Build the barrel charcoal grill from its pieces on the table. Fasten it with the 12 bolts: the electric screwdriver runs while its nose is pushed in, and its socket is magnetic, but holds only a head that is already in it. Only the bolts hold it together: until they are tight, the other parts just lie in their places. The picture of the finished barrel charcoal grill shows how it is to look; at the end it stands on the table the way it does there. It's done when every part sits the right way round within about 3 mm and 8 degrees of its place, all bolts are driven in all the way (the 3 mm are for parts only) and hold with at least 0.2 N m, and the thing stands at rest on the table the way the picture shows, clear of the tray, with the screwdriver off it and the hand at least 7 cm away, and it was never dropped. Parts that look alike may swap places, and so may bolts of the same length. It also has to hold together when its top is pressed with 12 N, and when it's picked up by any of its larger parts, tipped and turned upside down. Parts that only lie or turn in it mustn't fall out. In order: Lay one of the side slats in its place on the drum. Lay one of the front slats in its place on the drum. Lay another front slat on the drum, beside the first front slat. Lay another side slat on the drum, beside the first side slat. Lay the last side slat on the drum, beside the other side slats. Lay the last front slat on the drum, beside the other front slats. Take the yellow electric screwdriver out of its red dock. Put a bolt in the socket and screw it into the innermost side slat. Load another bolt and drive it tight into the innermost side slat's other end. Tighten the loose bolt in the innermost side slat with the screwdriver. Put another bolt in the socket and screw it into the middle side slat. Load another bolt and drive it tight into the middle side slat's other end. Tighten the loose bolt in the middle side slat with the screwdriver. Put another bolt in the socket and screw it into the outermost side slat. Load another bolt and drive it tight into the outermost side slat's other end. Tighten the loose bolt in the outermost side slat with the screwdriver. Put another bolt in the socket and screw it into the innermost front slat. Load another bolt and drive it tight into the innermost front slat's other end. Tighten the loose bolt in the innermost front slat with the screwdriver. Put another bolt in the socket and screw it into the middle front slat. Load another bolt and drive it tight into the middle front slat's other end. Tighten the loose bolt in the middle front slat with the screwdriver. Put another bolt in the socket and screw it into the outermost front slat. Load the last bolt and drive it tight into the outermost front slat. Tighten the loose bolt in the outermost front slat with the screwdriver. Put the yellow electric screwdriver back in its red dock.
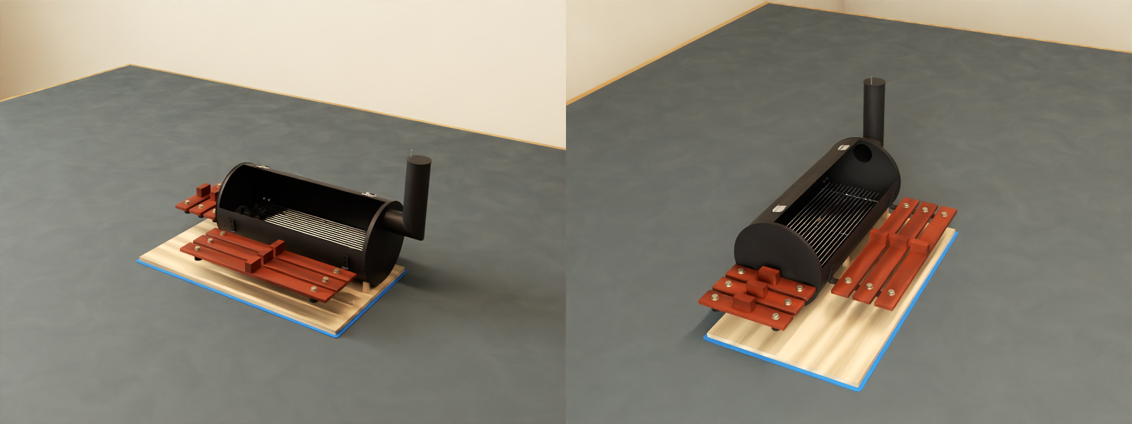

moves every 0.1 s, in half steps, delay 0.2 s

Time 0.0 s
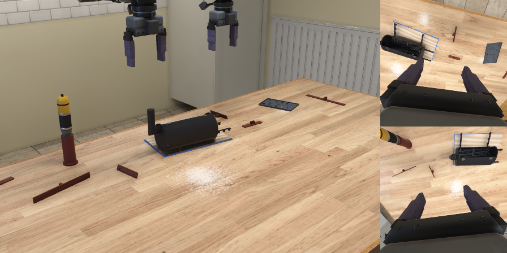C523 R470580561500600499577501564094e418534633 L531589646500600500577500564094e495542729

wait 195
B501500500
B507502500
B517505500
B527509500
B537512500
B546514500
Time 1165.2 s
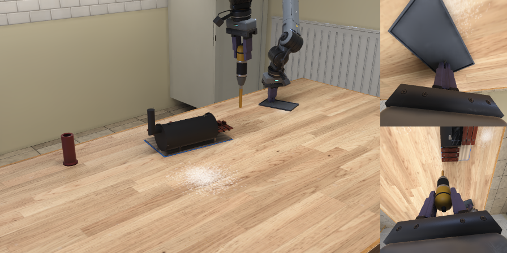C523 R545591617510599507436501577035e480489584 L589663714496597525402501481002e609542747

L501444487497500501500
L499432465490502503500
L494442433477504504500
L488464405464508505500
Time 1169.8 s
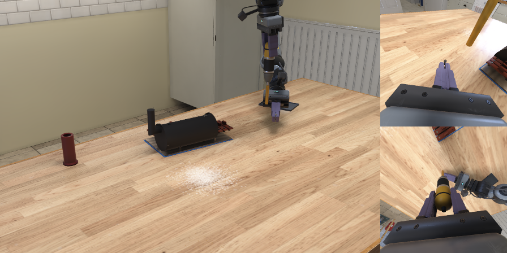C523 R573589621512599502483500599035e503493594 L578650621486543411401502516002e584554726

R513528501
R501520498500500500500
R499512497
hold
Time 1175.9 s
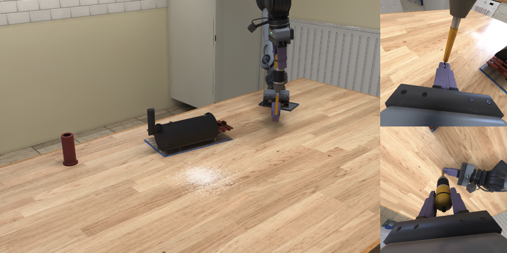C523 R578599621512599501485501599035e507499599 L577650621486543411401501516002e584554726

R502500501500476500500
R502502501500474500500
R500502500500474500500
R500500500498476499500
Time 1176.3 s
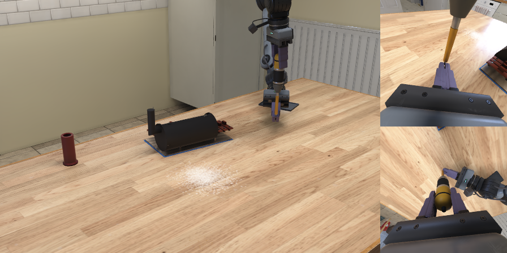C523 R577599621512599504464500593035e508497599 L578650621486543411401501516002e584554726

R500500500498476499500
R500500500500474500500
R500500500500476500500
R500500500500476500500
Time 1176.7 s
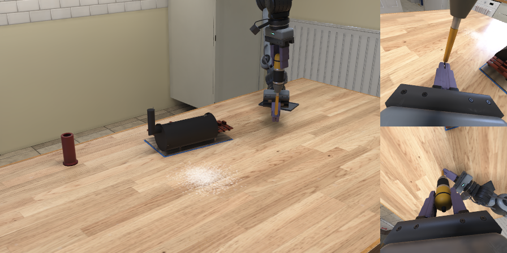C523 R577599621511599506449501586035e508496599 L577650621486543411401501516002e584554726

R502500501500474500500e509488504
R500500500500476500500
R499498502500476500500
R499500502500476500500
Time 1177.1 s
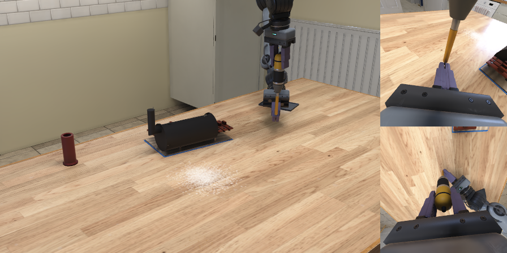C523 R577599621510599508434501575035e510494599 L578649621486543411401501516002e584554726

R500500500500476500500
R500498500500474500500
R500498500500474500500
R500498500499476502500
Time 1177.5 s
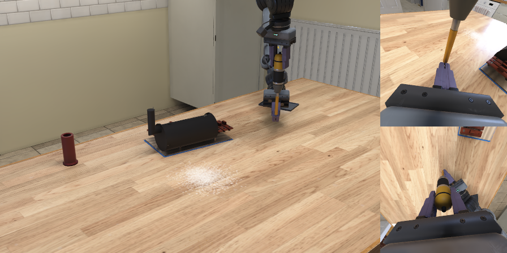C523 R577600621508599510419501559035e511493600 L578649621486543411401501517001e584554726

R500498500500476500500
R500500500500476500500
R500500500500476500500
R500500500500476500500e512486507
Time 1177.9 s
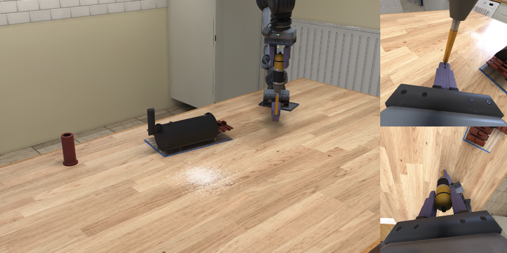C523 R577600621506599511410501543035e513491601 L577649621486543411401501516002e584554726

R500498500500482500500 Le504502501
hold
hold
hold
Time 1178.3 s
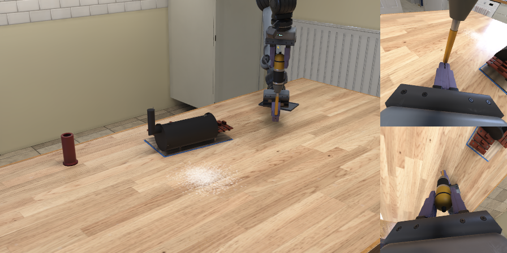C523 R577600621505599511406501533035e514489602 L578649621486543411401501516001e585554726

hold
hold
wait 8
R501498498500506500500
R501498498500512500500
